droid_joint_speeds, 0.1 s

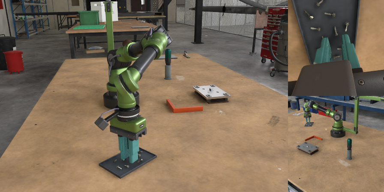R joints 59 67 -62 75 -97 -86 36, -16 -525 787, 0 0 -100, 71 -70 0, 22. Camera -70 -1216 1199, 14 94 -32, 99 -15 -2

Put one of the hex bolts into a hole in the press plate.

[-0.03, 0.00, 0.00, 0.06, 0.00, 0.04, -0.03, 0.83]
